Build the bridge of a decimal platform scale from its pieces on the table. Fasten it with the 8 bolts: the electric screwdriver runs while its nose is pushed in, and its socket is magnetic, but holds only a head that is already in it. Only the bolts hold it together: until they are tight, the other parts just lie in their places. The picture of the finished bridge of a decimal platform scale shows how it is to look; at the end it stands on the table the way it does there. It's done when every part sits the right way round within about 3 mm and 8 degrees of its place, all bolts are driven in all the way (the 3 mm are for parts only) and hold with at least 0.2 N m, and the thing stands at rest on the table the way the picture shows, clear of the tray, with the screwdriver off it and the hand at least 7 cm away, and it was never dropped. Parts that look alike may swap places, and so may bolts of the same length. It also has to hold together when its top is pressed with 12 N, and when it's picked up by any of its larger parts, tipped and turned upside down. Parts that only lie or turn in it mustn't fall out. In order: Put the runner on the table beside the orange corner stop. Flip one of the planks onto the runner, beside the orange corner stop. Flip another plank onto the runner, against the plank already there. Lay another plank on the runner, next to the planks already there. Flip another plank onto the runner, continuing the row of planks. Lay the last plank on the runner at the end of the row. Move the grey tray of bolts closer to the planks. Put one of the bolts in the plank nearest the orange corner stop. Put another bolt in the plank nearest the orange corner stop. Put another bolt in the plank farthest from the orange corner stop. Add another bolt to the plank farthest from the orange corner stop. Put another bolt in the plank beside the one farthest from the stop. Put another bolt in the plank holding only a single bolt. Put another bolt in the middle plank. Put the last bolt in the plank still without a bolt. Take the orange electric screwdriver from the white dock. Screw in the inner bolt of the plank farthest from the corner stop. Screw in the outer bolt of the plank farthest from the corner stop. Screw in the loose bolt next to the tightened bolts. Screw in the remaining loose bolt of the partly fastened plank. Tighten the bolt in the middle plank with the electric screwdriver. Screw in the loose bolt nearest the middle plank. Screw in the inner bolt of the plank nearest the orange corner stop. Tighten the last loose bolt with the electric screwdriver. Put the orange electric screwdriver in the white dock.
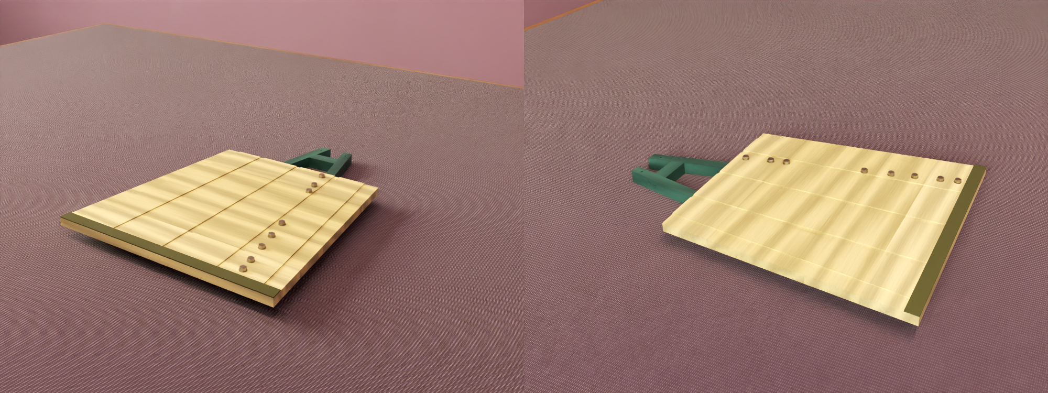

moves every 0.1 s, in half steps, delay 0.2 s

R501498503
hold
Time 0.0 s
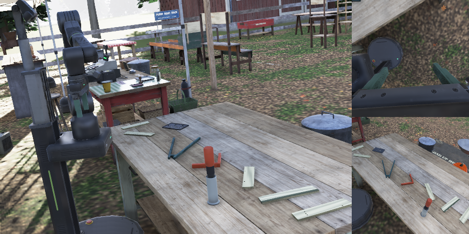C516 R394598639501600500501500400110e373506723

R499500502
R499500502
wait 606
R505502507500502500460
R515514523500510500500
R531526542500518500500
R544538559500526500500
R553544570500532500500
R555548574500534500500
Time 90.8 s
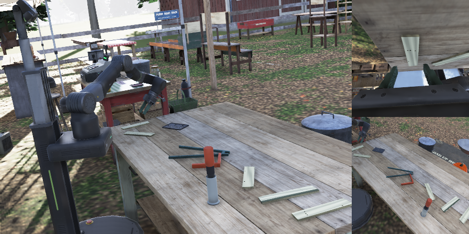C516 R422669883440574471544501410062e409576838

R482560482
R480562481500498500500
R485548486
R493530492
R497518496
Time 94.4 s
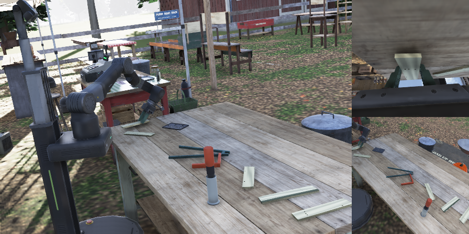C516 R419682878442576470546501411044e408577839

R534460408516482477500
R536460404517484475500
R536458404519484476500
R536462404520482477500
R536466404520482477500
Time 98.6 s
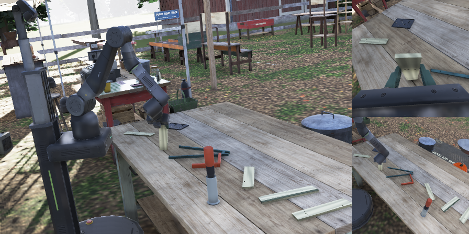C516 R466655746512566575596511476044e430529723

hold
hold
hold
hold
R499498502493500501500
R499498502483498503500
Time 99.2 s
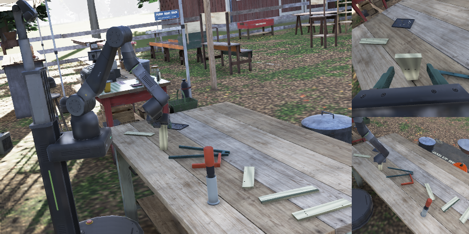C516 R465655746512566574596511476078e429529723

R500496504475496506500
R500496504467496508500
R501496503463496508500
R499494502463496508500
R499494502463496508500
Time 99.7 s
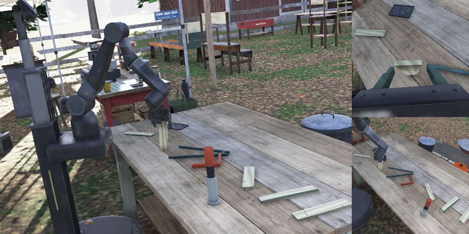C516 R466655747506580559596511476078e426524731

R499494502463496508500
R499494502463496508500
R499494502464496509500
R497496501465496507500
R497498501463496507500
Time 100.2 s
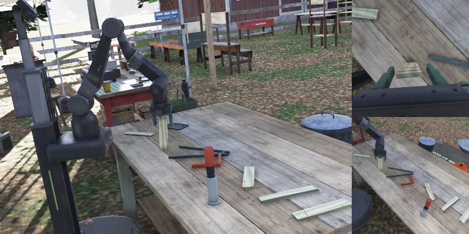C516 R466653747496596529596511476078e420519745

R498498504463496508500
R498500504463498508500
R499502502463498508500
R497500501464496509500
R499500502464496509500
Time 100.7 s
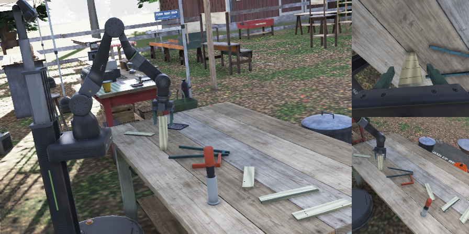C516 R466653748488599495596511475078e420519756

R499502502463496508500
R498504504463496508500
R498504504464496509500
R498504504465496507500
R499504502465494507500
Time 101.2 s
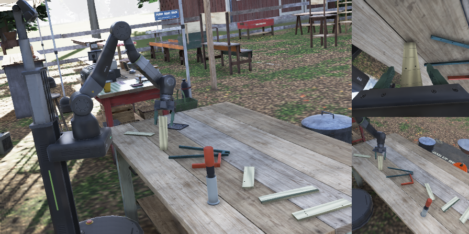C516 R466654749480590462596511475078e425525768

R496504503463496508500
R496504503463496508500
R498504504464496509500
R499502502464496509500
R499504502464496509500
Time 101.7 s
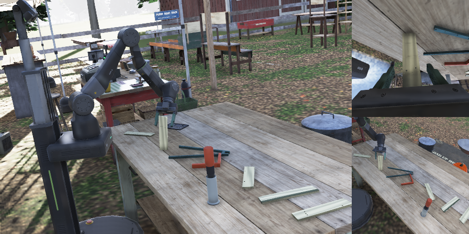C516 R466655750475570433596511475078e432535780

R497506501463496508500
R499506502463496508500
R499506502464496509500
R497506501464496509500
R497506501464496509500
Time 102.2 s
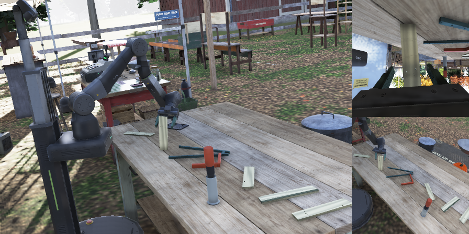C516 R466657751473541413596511475078e440550792

R497508501465496507500
R499508502465496507500
R499506502470496507500
R499504502478498505500
R497500501488498503500
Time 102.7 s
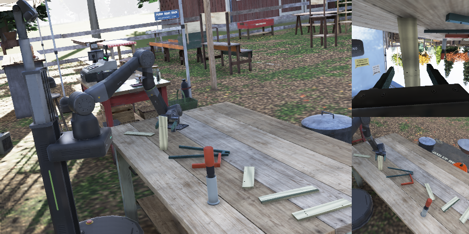C516 R466659752474508404596511475078e446568800

R498500499
hold
hold
hold
hold
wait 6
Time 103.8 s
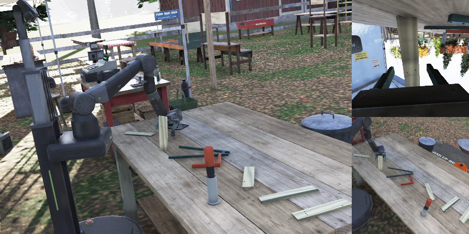C516 R466660752475500403596511475078e448575802

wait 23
R497498496
R496498489
R496498480498502499500
R497498479
R496498480
R496498485
R496498489
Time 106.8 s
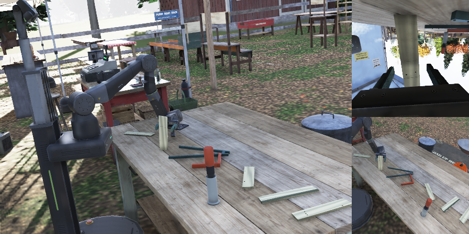C516 R466660749474500403596510474078e449575800

R496498494
hold
hold
R499500497500500500497
hold
R498498499
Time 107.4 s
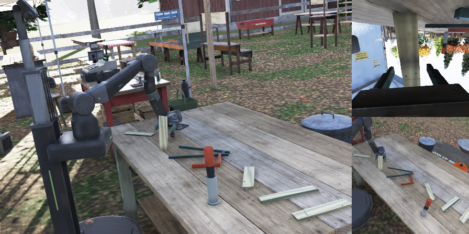C516 R465659747474500403596510474078e450574799

hold
R498498499500500500497
hold
R499500497500500500497
hold
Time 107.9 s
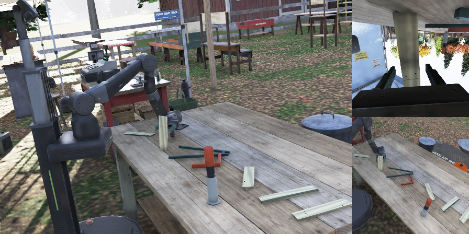C516 R465659747474499403596510474072e450574799

R496498498501500498497
R496498498
R498498499500500500497
hold
R499500497500500500497
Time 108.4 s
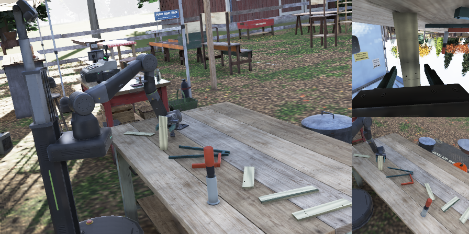C516 R465659747474500403596510474066e449574799

hold
R499498497500500500497
R498498499
R498498499502500501497
hold
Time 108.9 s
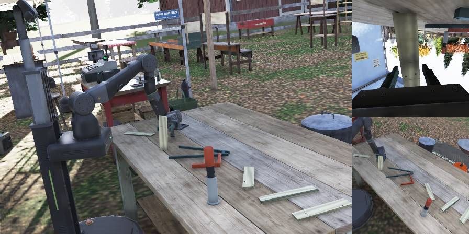C516 R465659747474499403596510474057e450574799

R499500497500500500497
hold
R498498499501500498497
R496498498
R496498498500500500497
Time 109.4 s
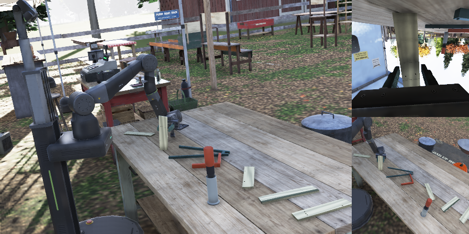C516 R466660747474499403596511474051e450574799

hold
R499500497500500500497
hold
R499500497500500500497
hold
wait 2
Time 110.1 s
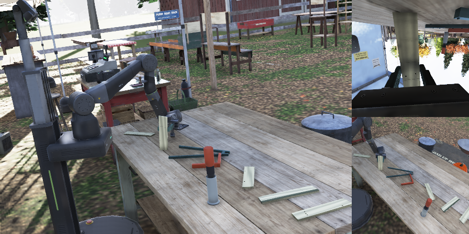C516 R465659747474500403596511474044e450574799

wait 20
R499484502501500498500
R499460506504500497500
R500458531510502494500
R502480563517504488500
R505502589523506485500
R507516599528508483500
